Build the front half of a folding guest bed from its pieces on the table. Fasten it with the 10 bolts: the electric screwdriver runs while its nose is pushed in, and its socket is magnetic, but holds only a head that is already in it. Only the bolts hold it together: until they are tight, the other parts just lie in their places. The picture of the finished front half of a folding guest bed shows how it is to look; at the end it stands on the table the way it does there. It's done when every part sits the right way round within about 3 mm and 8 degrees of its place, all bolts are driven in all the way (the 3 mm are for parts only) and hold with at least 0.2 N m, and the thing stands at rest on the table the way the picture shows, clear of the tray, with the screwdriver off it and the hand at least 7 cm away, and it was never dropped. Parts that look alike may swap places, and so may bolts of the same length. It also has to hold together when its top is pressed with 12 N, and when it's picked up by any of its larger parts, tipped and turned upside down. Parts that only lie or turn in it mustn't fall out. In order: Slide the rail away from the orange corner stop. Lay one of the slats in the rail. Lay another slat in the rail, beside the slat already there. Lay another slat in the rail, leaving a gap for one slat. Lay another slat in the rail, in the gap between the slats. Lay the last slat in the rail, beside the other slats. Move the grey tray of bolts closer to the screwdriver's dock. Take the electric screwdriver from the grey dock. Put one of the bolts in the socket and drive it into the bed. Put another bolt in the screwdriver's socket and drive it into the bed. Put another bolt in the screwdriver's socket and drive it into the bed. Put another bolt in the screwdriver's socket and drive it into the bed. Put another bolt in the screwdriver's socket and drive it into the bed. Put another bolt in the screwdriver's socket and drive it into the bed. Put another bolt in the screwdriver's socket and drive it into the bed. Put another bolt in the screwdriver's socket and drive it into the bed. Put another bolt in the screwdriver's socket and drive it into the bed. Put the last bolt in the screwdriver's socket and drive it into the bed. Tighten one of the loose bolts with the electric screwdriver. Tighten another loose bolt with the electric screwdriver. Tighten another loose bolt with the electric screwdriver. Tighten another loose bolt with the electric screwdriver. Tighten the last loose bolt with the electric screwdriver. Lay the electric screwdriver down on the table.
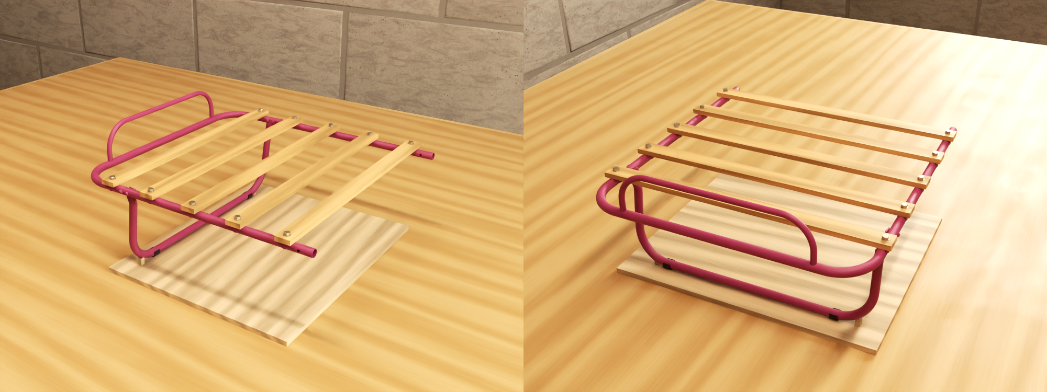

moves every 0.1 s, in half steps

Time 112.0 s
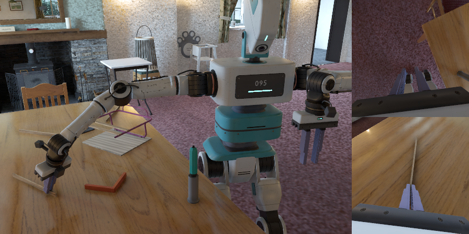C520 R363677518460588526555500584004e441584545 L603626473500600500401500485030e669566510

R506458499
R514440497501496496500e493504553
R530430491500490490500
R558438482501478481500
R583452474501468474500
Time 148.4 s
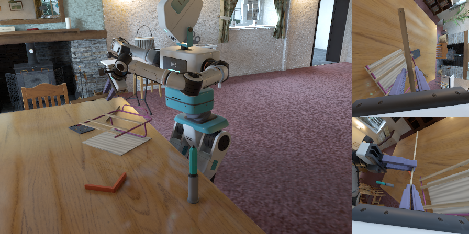C520 R428604626503563422455571555005e405562751 L411607615455570555455429554030e512581563

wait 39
R500500500500500500525
hold
hold
hold
hold
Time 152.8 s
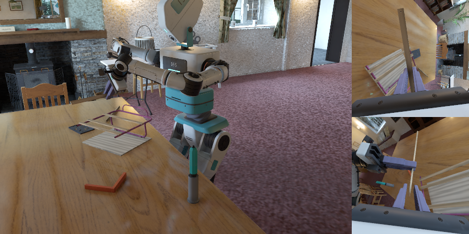C520 R428604626503563422455571555030e406562751 L411607615455570555455429554016e512581563

hold
hold
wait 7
R499500502 L499500502 B506500495
R494500508500502500500 L493500510500502500500 B516500486
R487502515500506500500 L485502519500506500500 B524500479
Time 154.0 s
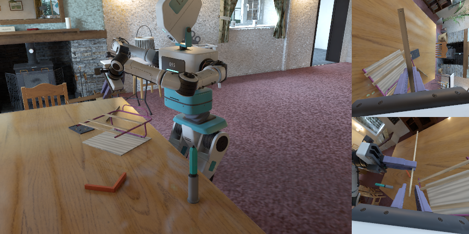C520 R423604627500563422458571557030e405562752 L405607617457570557458429556016e506581562

R486502517 L485504519 B521499481
R497500505 L497500505
R511498491500496500500 L511496488499496502500
R517498482 L517494478499494502500
R507500486500496500500 L510500482500496500500
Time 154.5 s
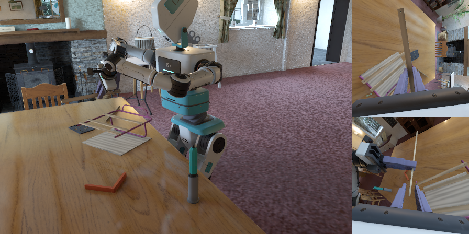C520 R419604626498563422459571557030e403563753 L401607616458571557458429557016e498581559

R500502493
R498500499
hold
hold
R500500500 L501500498
hold
